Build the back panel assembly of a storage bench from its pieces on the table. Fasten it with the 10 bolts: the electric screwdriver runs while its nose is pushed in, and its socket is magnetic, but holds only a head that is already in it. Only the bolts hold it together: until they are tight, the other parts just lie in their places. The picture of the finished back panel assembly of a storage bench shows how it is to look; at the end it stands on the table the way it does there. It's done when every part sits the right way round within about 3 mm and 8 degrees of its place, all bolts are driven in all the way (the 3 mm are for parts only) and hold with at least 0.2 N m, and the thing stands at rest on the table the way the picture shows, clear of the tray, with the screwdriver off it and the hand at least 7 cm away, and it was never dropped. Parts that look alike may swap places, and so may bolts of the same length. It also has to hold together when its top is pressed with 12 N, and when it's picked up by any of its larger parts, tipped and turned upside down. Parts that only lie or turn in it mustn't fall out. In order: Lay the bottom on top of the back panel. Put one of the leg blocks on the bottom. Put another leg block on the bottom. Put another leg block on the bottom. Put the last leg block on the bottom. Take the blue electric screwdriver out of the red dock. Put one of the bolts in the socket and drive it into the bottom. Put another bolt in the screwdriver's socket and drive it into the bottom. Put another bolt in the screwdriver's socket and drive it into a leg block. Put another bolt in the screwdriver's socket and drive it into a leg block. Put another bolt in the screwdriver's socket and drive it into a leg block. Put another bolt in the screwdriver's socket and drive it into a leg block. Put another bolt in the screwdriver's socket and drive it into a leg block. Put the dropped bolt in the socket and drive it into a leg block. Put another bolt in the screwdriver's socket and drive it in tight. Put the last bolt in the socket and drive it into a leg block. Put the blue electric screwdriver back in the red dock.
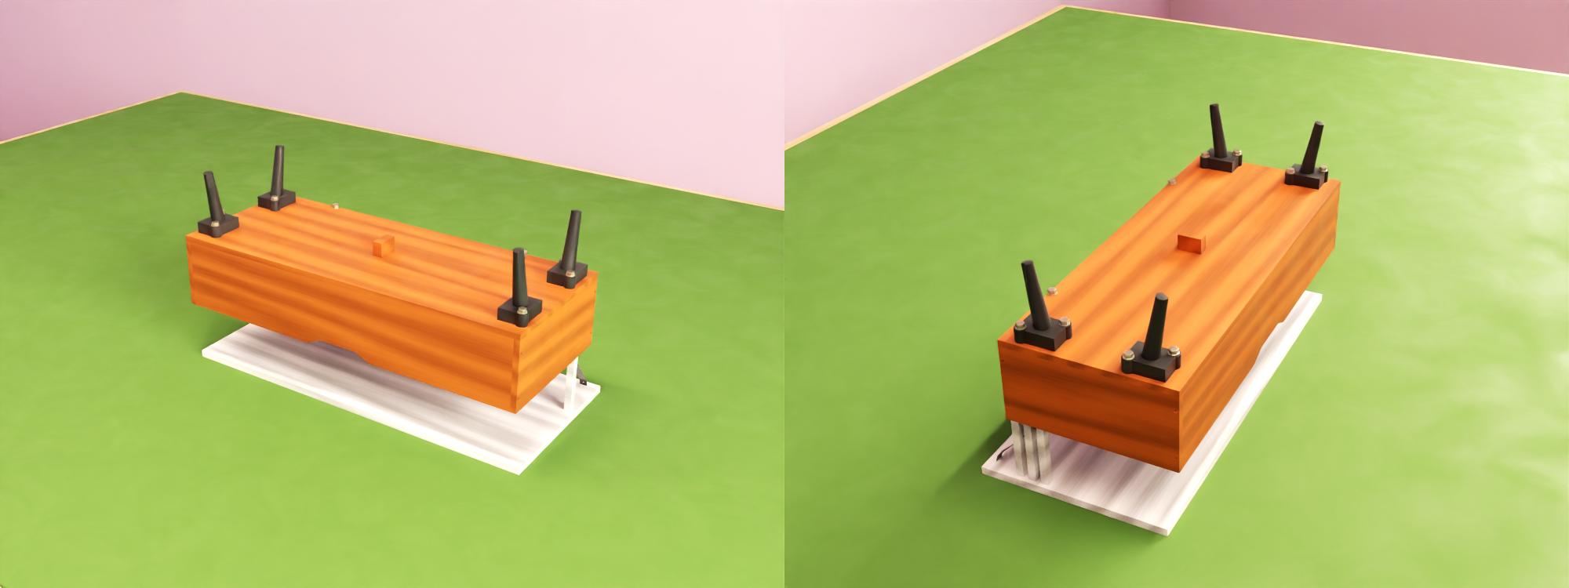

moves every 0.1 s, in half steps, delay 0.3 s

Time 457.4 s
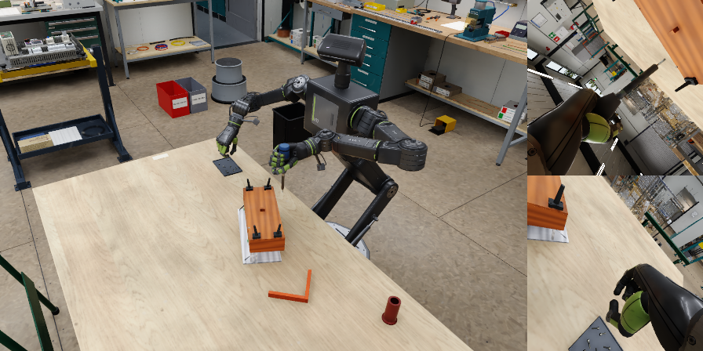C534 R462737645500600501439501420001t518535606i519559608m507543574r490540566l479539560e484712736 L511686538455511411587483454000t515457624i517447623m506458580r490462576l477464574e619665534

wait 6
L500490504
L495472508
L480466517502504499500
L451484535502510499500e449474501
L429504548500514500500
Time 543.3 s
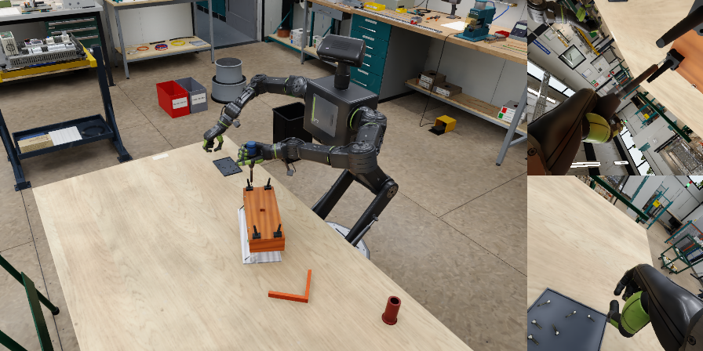C534 R442753677494600495410492458001t517535606i518559607m507543574r490540566l479539560e496698761 L476705580417512445553483417000t516457624i517447623m506458579r490462576l477464573e581670537

hold
R504500500
hold
hold
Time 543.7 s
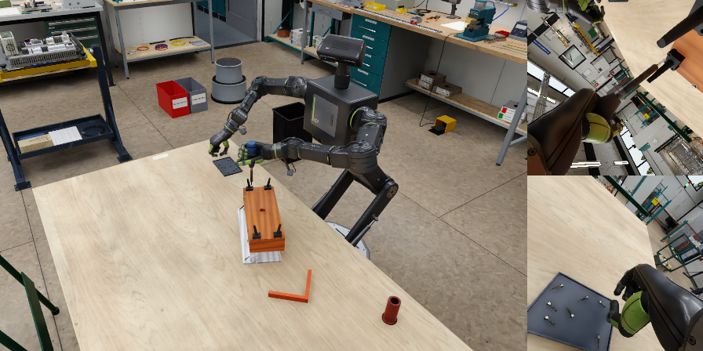C534 R446758678493600497409493459001t517535606i518559607m507543574r490540566l479539560e497699761 L476705580417512445553484417000t516457624i517447623m506458579r490462576l477464573e581670537

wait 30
L504498500
L507500500
L507502500
hold
L503498501
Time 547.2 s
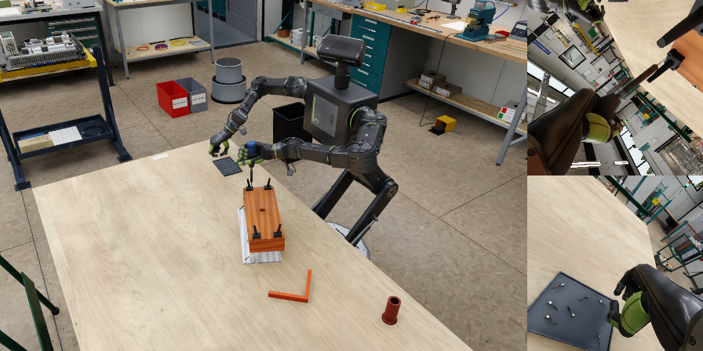C534 R446758678493600498409493459001t517535606i518559607m507543574r490540566l479539560e497699761 L476705580417512445553484417000t516457624i517447623m506458579r490462576l477464573e581670537

L502498499
L503500501
L503502501
L503502501
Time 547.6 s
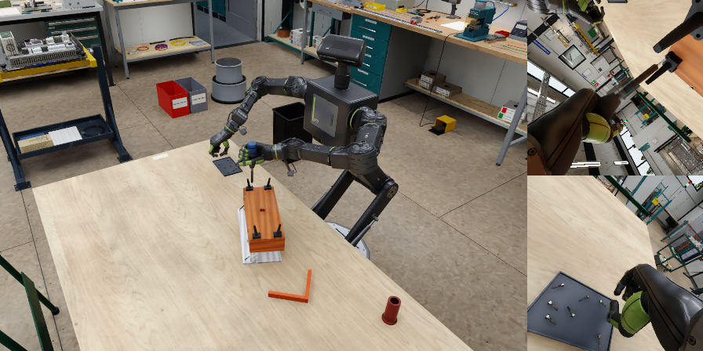C534 R446758678493600498409493459001t517535606i518559607m507543574r490540566l479539560e497699761 L477706580417512445553484417000t516457624i517447623m506458579r490462576l477464573e581671537

L504502500
hold
hold
hold
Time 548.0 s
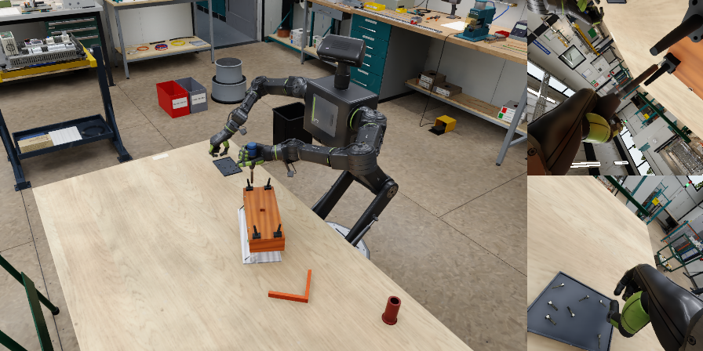C534 R446758678493600498409493459001t517535606i518559607m507543574r490540566l479539560e497699761 L477706581417512445553484417000t516457624i517447623m506458579r490462576l477464573e581671537

hold
hold
hold
hold
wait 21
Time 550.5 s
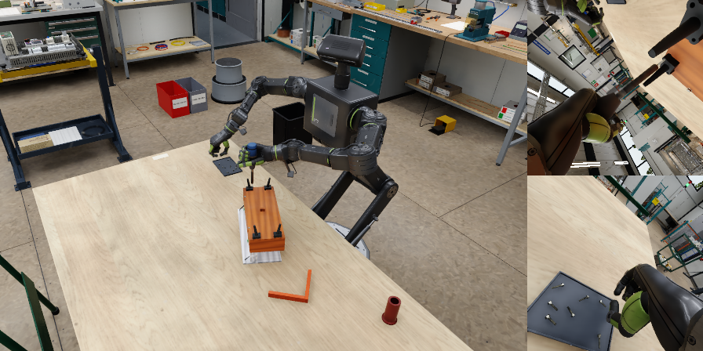C534 R446758678493600498409493459001t517535606i518559607m507543574r490540566l479539560e497699761 L477707581417512445553484417000t516457624i517447623m506458579r490462576l477464573e581672537

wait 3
L502500499
L502502499
L503504501
L503504501
L503504501
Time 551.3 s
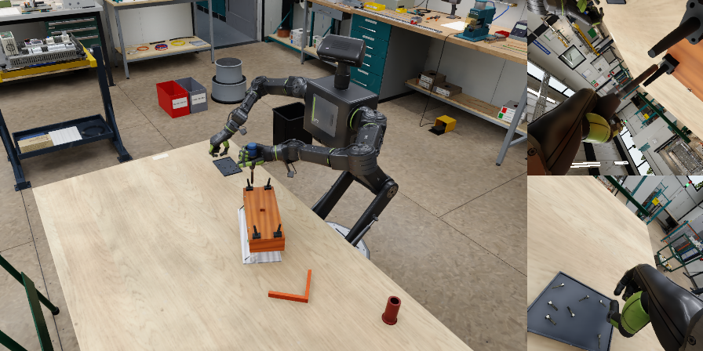C534 R446758678493600498409493459001t517535606i518559607m507543574r490540566l479539560e497699761 L477707580417512445553484417000t516457624i517447623m506458579r490462576l477464573e581672537

L503502501
L503502498
L503502498
L503502501
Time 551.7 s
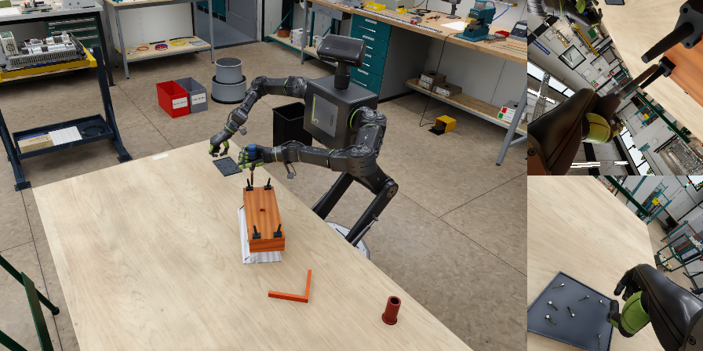C534 R446758678493600498409493459001t517535606i518559607m507543574r490540566l479539560e497699761 L477709581417512445553484417000t516457624i517447623m506458579r490462576l477464573e581673537

L503504501
hold
L503504498
hold
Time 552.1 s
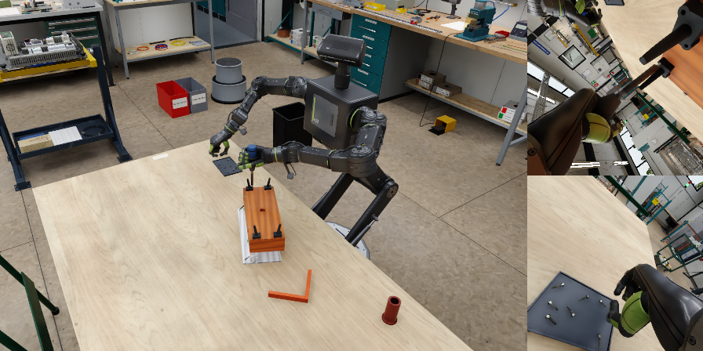C534 R446758678493600498409493459001t517535606i518559607m507543574r490540566l479539560e497699761 L477709581417512445553484417000t516457624i517447623m506458579r490462576l477464573e581673537

L504504500
hold
L503504501
hold
L504504500
L504506500
hold
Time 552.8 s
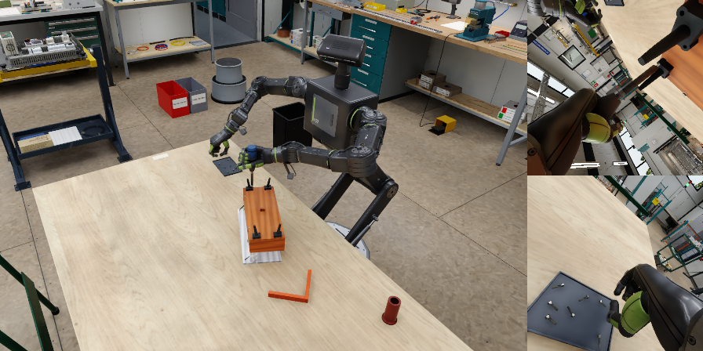C534 R446758678493600498409493459001t517535606i518559607m507543574r490540566l479539560e497700761 L477709580417512445553484417000t516457624i517447623m506458579r490462576l477464573e581674537

hold
L503504501
hold
hold
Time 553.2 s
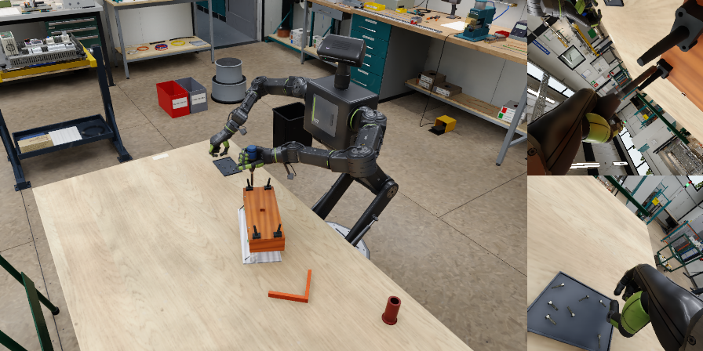C534 R446758678493600497409493459001t517535606i518559607m507543574r490540566l479539560e497700761 L477710580417512445553484417000t516457624i517447623m506458579r490462576l477464573e581674537

L504506500
hold
hold
hold
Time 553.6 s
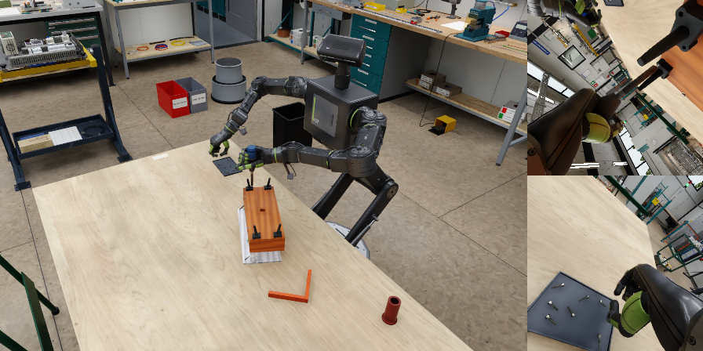C534 R446758678493600498409493459001t517535606i518559607m507543574r490540566l479539560e497700761 L477710580417513445553483417000t516457624i517447623m506458579r490462576l477464573e581674537

hold
hold
hold
hold
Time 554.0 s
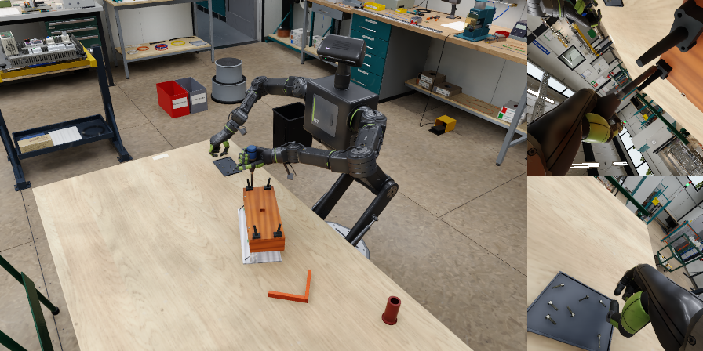C534 R446758678493600498409493459001t517535606i518559607m507543574r490540566l479539560e497700761 L477710580417513445553484417000t516457624i517447623m506458579r490462576l477464573e581674537

hold
L504506500
hold
hold
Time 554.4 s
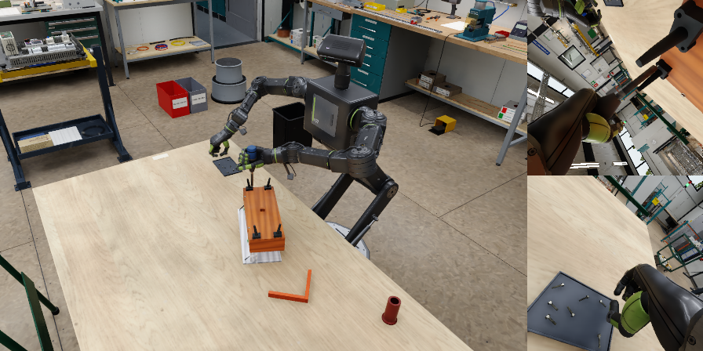C534 R446758678493600498409493459001t517535606i518559607m507543574r490540566l479539560e497700761 L477710580417513445553484417000t516457624i517447623m506458579r490462576l477464573e581674537

hold
hold
hold
hold
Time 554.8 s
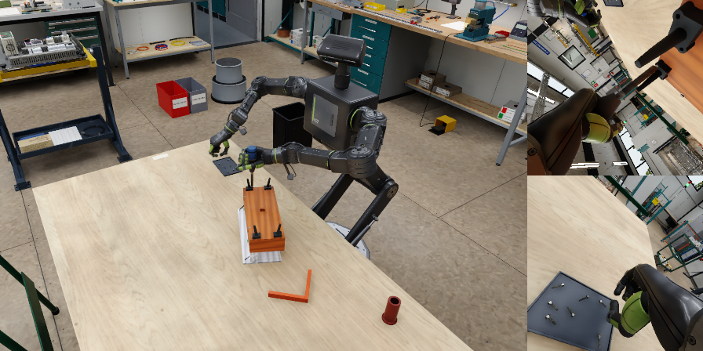C534 R446758678493600498409493459001t517535606i518559607m507543574r490540566l479539560e497700761 L477710580417513445553484417000t516457624i517447623m506458579r490462576l477464573e581674537

hold
hold
hold
L504504500
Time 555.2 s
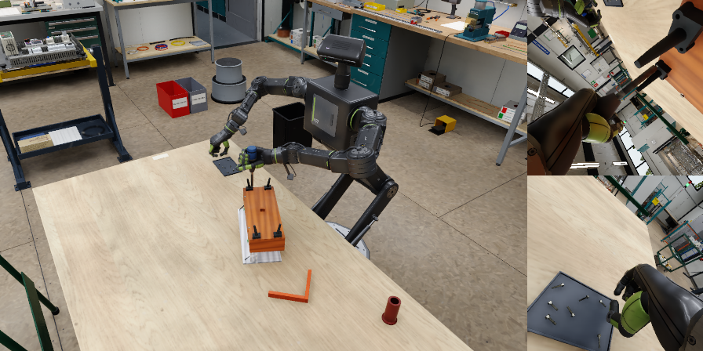C534 R446758678493600498409493459001t517535606i518559607m507543574r490540566l479539560e497700761 L477710580417513445553484417000t516457624i517447623m506458579r490462576l477464573e581674537

hold
L504506500
hold
hold
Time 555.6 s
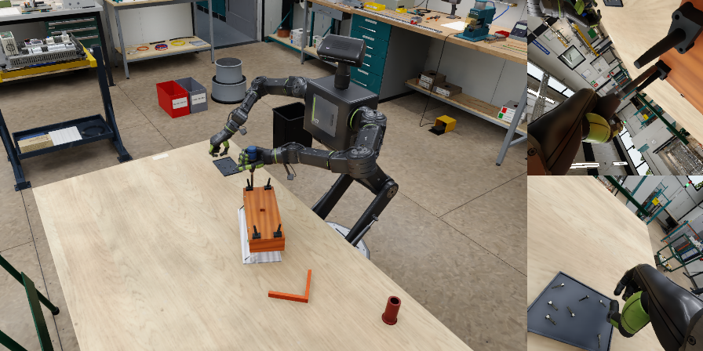C534 R446758678493600498409493459001t517535606i518559607m507543574r490540566l479539560e497700761 L477710580417513445553484417000t516457624i517447623m506458579r490462576l477464573e581674537

hold
hold
hold
hold
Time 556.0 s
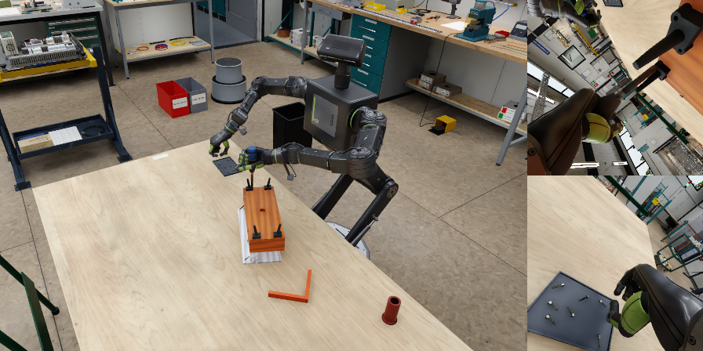C534 R446758678493600498409493459001t517535606i518559607m507543574r490540566l479539560e497700761 L477711580417512445553484417000t516457624i517447623m506458579r490462576l477464573e581675537

hold
L503506501
hold
hold
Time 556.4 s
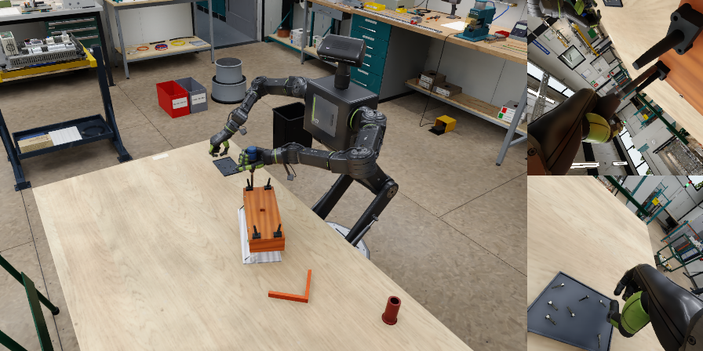C534 R446758678493600498409493459001t517535606i518559607m507543574r490540566l479539560e497700761 L477711580417512445553484417000t516457624i517447623m506458579r490462576l477464573e581675537

hold
hold
hold
hold
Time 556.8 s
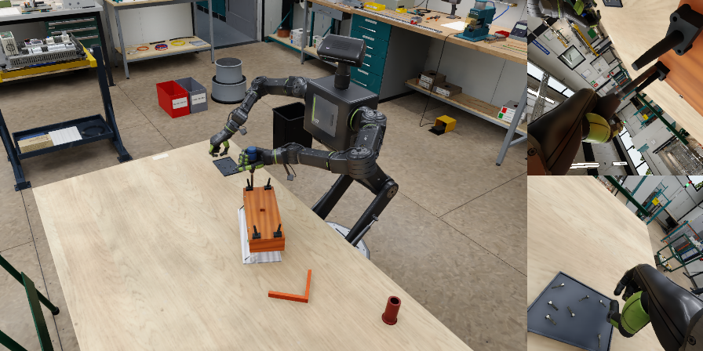C534 R446758678493600498409493459001t517535606i518559607m507543574r490540566l479539560e497700761 L477711580417513445553484417000t516457624i517447623m506458579r490462576l477464573e581675537

hold
hold
hold
hold
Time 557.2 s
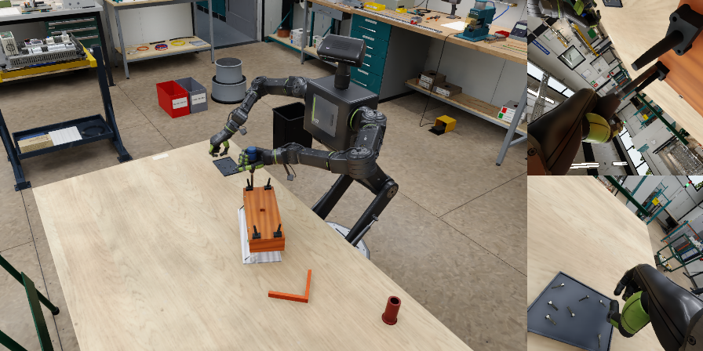C534 R446758678493600498409493459001t517535606i518559607m507543574r490540566l479539560e497700761 L477711580417513445553484417000t516457624i517447623m506458579r490462576l477464573e581675537

hold
hold
hold
hold
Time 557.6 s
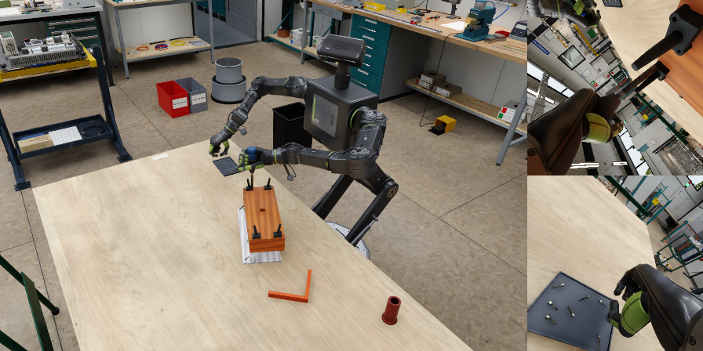C534 R446758678493600498409493459001t517535606i518559607m507543574r490540566l479539560e497700761 L477711580417513445553484417000t516457624i517447623m506458579r490462576l477464573e581675537

hold
hold
hold
hold
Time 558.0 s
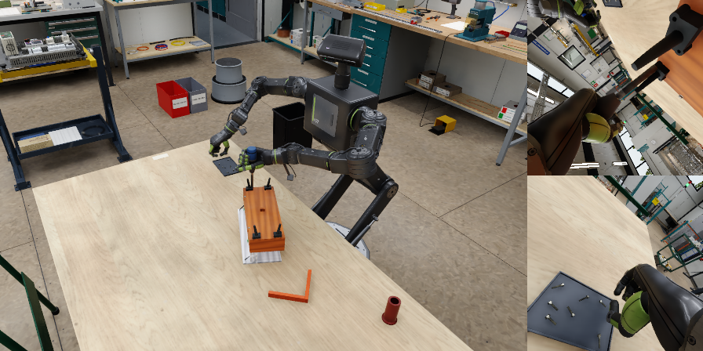C534 R446758678493600498409493459001t517535606i518559607m507543574r490540566l479539560e497700761 L477711580417513445553484417000t516457624i517447623m506458579r490462576l477464573e581675537

hold
hold
hold
hold
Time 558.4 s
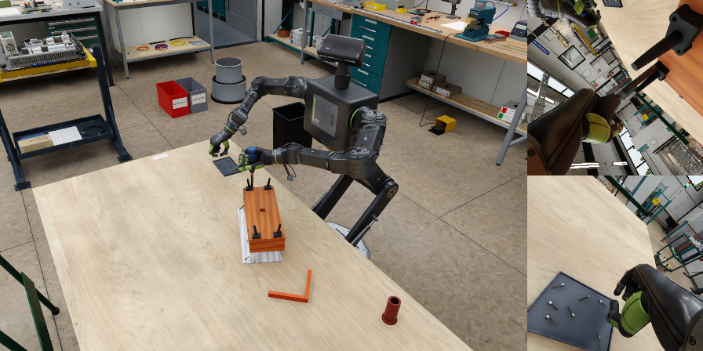C534 R446758678493600498409493459001t517535606i518559607m507543574r490540566l479539560e497700761 L477711580417513445553484417000t516457624i517447623m506458579r490462576l477464573e581675537

hold
hold
hold
hold
